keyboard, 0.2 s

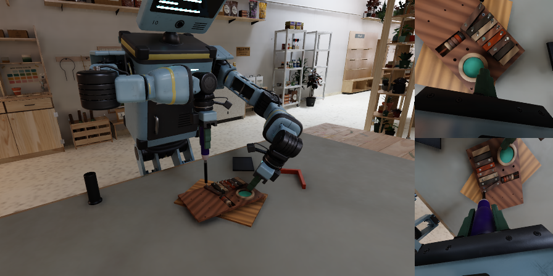R -17 274 770, 0 100 0, 39 0 -92, 34. L 141 428 731, -48 85 24, 44 0 90, 0. Base. Camera 472, -1 31 95, 100 3 0

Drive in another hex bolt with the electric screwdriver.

R> x14
